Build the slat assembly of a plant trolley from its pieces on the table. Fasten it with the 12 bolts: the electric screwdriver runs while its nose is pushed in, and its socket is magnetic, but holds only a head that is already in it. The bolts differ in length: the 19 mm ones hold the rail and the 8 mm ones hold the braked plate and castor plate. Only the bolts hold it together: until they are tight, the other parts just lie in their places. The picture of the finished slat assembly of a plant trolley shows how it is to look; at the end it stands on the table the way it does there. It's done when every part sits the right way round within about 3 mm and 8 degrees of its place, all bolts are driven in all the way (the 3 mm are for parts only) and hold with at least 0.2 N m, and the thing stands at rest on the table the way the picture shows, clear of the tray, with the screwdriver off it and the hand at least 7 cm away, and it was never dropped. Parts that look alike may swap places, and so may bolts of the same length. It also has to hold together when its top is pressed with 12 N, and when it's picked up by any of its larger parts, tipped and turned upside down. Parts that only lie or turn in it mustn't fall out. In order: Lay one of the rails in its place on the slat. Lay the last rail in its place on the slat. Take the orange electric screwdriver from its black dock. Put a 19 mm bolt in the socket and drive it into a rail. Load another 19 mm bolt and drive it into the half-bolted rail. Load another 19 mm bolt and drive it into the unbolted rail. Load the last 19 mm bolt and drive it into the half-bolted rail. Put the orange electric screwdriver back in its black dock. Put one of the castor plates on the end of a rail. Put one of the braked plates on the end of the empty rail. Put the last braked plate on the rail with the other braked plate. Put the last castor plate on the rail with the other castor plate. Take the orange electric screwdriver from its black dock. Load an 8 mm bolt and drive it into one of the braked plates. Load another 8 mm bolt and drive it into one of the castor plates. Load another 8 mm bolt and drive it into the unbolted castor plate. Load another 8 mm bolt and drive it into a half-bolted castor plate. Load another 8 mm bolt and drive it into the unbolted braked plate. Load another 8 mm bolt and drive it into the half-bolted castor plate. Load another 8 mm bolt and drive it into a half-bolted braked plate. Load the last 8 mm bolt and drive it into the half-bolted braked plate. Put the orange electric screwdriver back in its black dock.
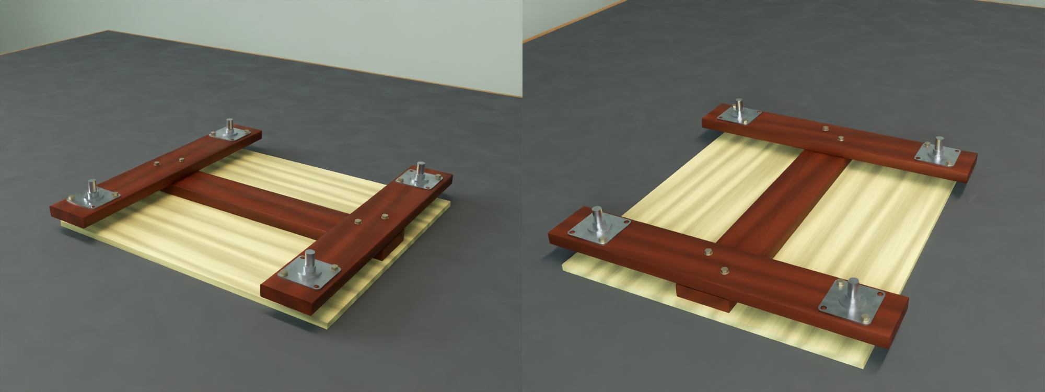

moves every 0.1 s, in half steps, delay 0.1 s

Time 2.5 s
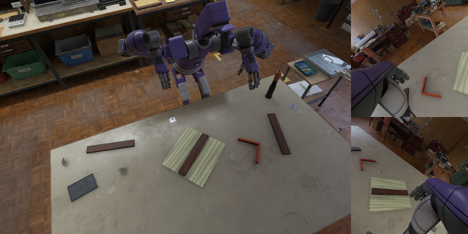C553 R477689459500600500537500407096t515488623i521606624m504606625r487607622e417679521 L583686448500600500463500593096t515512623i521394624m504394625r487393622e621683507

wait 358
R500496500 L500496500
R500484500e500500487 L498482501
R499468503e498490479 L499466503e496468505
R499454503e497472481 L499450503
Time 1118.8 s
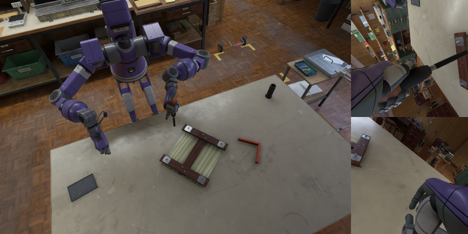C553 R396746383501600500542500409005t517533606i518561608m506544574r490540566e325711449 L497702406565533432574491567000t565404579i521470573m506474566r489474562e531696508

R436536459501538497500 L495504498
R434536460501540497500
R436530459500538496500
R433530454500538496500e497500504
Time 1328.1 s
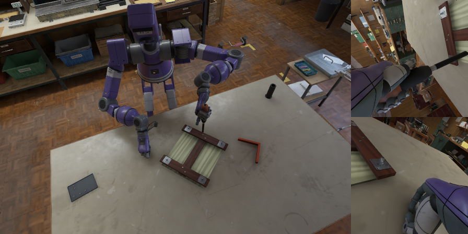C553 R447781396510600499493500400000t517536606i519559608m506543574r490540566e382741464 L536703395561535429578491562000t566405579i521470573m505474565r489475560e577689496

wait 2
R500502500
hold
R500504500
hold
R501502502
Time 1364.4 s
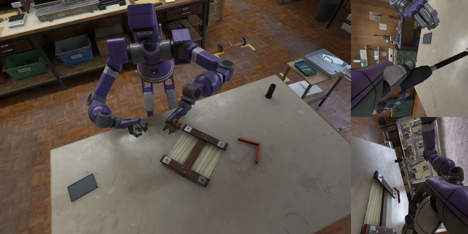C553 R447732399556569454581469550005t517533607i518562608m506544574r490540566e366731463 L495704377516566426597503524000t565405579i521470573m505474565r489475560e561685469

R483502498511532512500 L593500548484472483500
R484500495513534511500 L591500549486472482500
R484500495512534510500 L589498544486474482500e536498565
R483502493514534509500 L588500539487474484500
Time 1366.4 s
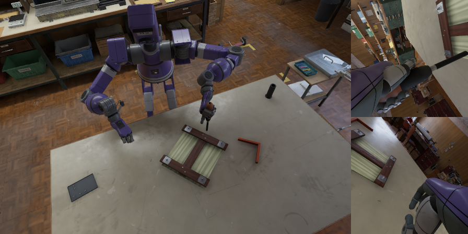C553 R424736392494599485569493428005t517533607i518562608m506544574r490540566e361723461 L542703398564534431575491565000t565405579i521470573m505474565r489475560e579688501

R480504492512528493500
R483502493512524496500
R484502495510518497500
R484504495507514496500
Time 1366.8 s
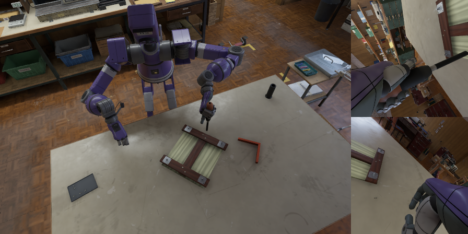C553 R420737391497600496552498415005t517533607i518562608m506544574r490540566e362723460 L542703398564534431575491565000t565405579i521470573m505474565r489475560e579688501

R485504497505510497500
R487502498504508498500
R493500499
hold
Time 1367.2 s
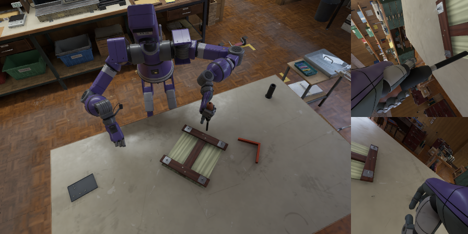C553 R417738390499600500545501410005t517533607i518562608m506544574r490540566e362723460 L542703398564534431575491565000t565405579i521470573m505474565r489475560e579688501

hold
hold
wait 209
R504506498500498500500
R510514497500496500500
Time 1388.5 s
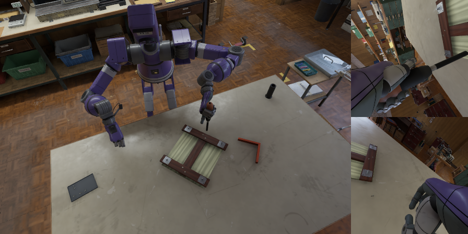C553 R417738390499600500544501410005t517533607i518562608m506544574r490540566e361723460 L542703398564534431575491565000t565404579i521470573m505474565r489475560e579688501

R523528492501492497500
R537542489501484497500
R551556485502476495500
R561566479503470494500
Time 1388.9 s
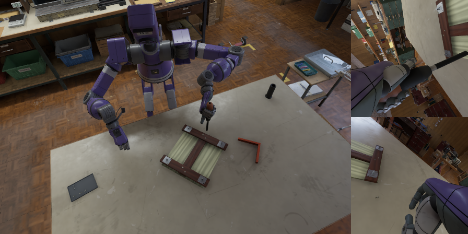C553 R423745388500600501552501415005t517533607i518562608m506544574r490540566e364726460 L542703398564534431575491565000t565404579i521470573m505474565r489475560e579688501

R568566475505468493500
R570558474503468494500
R569540477503470494500
R565526482503472494500
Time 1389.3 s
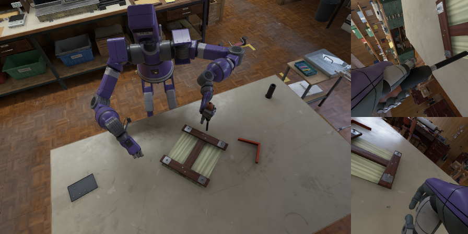C553 R438758383504600506571501429005t517533607i518562608m506544574r490540566e375730455 L542703398564534431575491566000t565404579i521470573m505474565r489475560e579688501

R548530484503480496500
R528548490502490499500
R515552494499496498500
R508548498
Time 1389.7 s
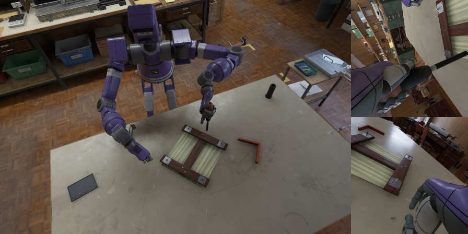C553 R447764380506599509579501439005t517533607i518562608m506544574r490540566e385730451 L542703398564534431575491565000t565404579i521470573m505474565r489475560e579688501

R504536500
R503524501
R500512500
hold
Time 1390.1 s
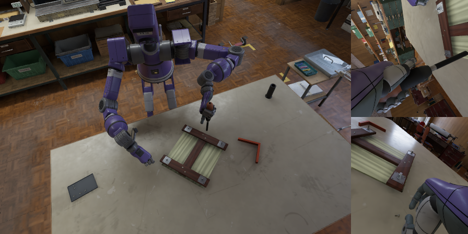C553 R448773380506599508579500439005t517533607i518562608m506544574r490540566e387733452 L542703398564534431575491565000t565404579i521470573m505474565r489475560e579688501

hold
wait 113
R501502502500498500500
R502504504500494500500t500501500i500499500
R503508505500492500500t500500499
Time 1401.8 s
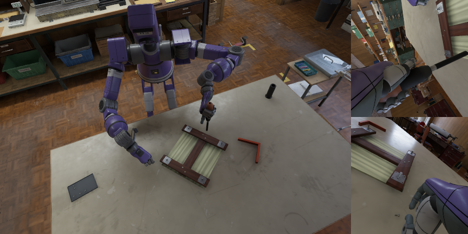C553 R448773380506599508580500440005t517533607i518562608m506544574r490540566e387733452 L542703398564534431575491565000t565404579i521470573m505474565r489475560e579688501

R506512508500488500500t500503499i500497499m500500499r500500499
R508518511501484502500t501505498i501495498m500500497r500500497
R509518513501482502500t501507497i501494496
R508516511500484500500t501503498i501496498m500500497r500500497
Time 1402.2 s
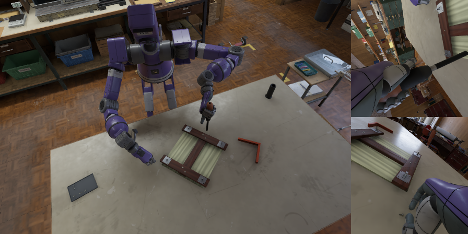C553 R449776382505600509585500447001t518535606i518559607m506544573r490540565e388733452 L542703398564534431575491565000t565404579i521470573m505474565r489475560e579688501

R505516509500488500500t500503499i500497499m500500497r500500497
R504516507500492500500t500502500i500498500m500500497r500500497e504494500
R502516504t499497503i499503503m500500499r500500499
R500514500500498500500m500500502r500500505
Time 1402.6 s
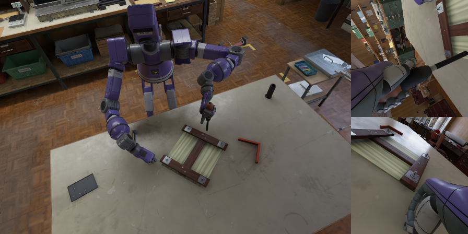C553 R450779384504599509589501455000t518540604i519554605m506544569r490540561e390733452 L542703398564534431575491565000t565404579i521470573m505474565r489475560e579687501

R500512500
R500504500m500500502
Rm500500502
Rm500500502
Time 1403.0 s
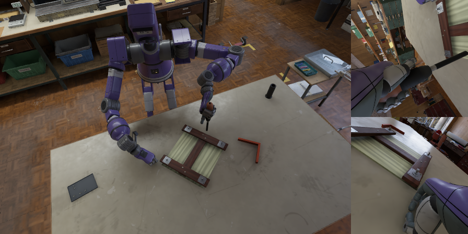C553 R450782384504599509590501456000t518536606i518558608m506543571r490540565e390733452 L542703398564534431575491565000t565404579i521470573m505474565r489475560e579687501

Rm500500502
Rm500500502
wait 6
R500502500
hold
hold
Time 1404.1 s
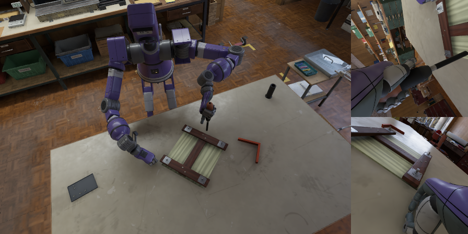C553 R450782384504599509590501456000t517536607i518558608m506543574r490540566e390733452 L542703398564534431575491565000t565404579i521470573m505474565r489475560e579687501

hold
R500502500
R499502498
hold
R498502496
hold
Ri500499500
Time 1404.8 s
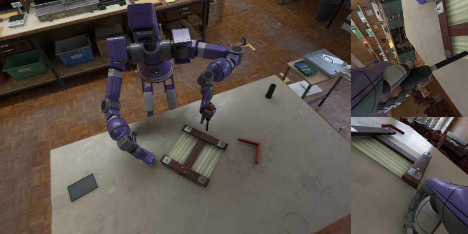C553 R450782383504599509590501456000t517536606i518558608m506543574r490540566e391733452 L542703398564534431575491565000t565404579i521470573m505474565r489475560e579687501

Rt500504500i501495500
hold
Ri500495500 L500498500
Rt500499500i500499500
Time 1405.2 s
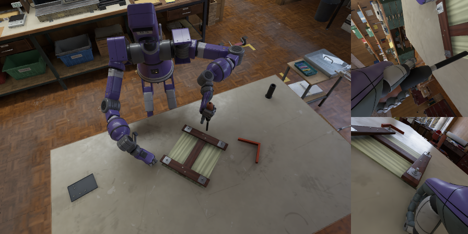C553 R450782383504599509590501456000t518539606i519554608m506543574r490540566e391733452 L542703398564534431575491565000t565404579i521470573m505474565r489475560e579687501

Rt500502499i500498499m500500499r500500499
Rt501504498i501496498m500500497r500500497
hold
Rm500500497r500500497
